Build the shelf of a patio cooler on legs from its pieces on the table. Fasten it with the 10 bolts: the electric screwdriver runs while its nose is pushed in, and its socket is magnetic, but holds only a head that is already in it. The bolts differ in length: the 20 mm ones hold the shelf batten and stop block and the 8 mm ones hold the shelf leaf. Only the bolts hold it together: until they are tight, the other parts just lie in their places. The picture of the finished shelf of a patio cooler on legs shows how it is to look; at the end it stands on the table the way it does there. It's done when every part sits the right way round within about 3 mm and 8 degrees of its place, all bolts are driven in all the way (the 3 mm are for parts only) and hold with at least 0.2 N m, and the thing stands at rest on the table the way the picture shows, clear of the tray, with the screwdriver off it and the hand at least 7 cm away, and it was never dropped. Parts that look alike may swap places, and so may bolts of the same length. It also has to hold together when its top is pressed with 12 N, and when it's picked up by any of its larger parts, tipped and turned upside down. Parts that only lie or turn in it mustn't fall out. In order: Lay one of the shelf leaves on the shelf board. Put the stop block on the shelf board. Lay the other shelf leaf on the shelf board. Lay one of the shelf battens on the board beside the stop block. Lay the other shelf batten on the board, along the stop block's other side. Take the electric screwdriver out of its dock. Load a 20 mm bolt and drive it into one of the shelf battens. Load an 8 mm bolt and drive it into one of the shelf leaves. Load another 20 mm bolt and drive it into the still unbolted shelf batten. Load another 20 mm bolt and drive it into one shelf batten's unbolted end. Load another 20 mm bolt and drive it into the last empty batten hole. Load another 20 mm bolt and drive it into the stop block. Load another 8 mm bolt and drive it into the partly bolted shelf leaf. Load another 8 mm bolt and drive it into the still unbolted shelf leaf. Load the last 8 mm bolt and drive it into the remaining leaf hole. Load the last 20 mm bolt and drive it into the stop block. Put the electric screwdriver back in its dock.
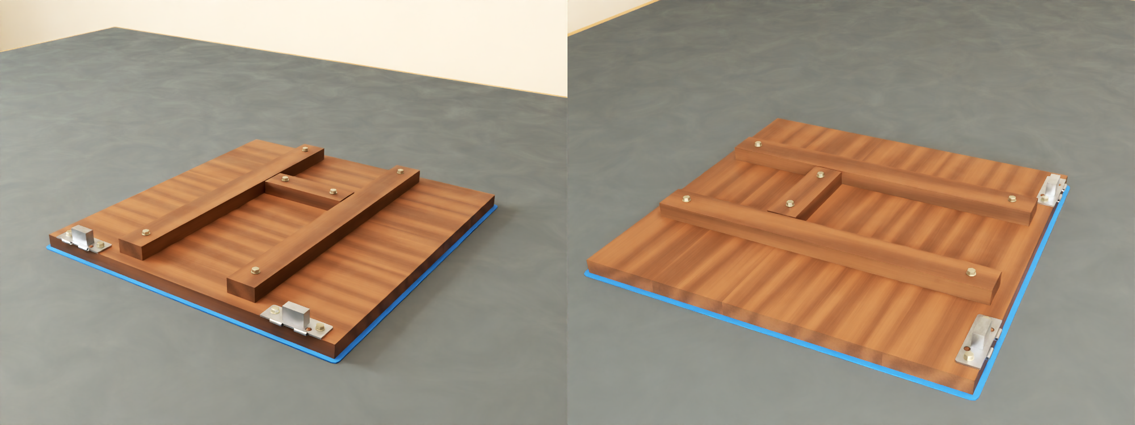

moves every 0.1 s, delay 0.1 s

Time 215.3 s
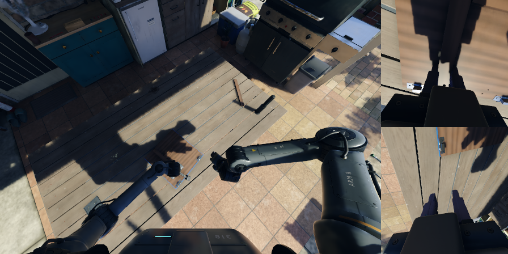C569 R533684280494588547423466554033e604593274 L470731264498600499562502578025e408647214 E500569

L500502500501500500513
hold
hold
L500500501
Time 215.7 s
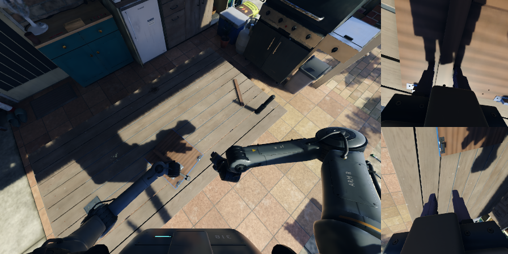C569 R533684280494588547423466554033e604593274 L470731264498600499562502578040e408647214 E500569

hold
L500495500
L500487500
L501478500
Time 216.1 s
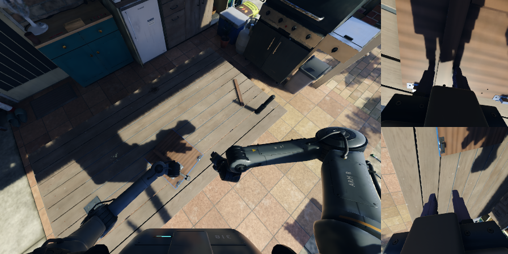C569 R533684280494588547423466554033e604593274 L470728264498600500562501578038e408647213 E500569

L501472501
L501474500
L500481500
L499488500
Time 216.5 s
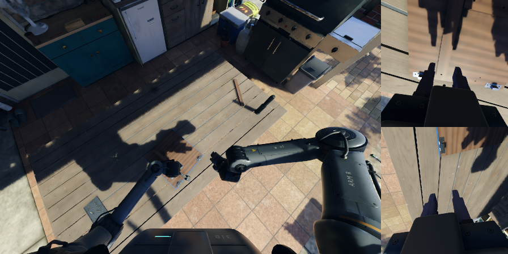C569 R533684280494588547423466554033e604593274 L471718264499600500562501578038e417649203 E500569

hold
hold
hold
hold
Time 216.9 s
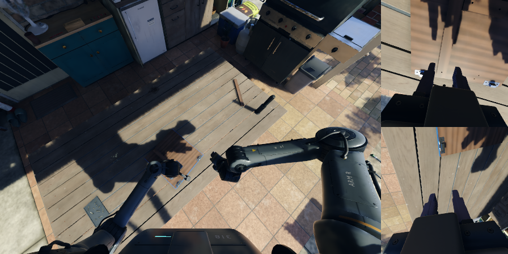C569 R533684280494588547423466554033e604593275 L470716264498600500562501578038e418649202 E500569

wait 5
B503499505
B511498516
B520496530
L500499503 B529494544
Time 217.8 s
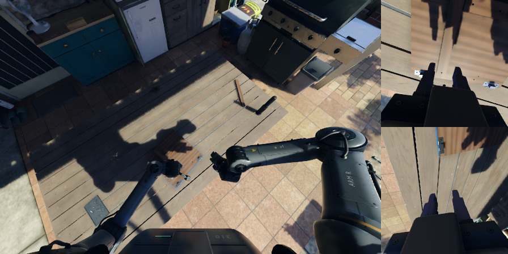C569 R532684283493588546421466552033e602593282 L470716265498600499560502580038e419649203 E500569

B537493555
B543493564
B546492569
B547492571
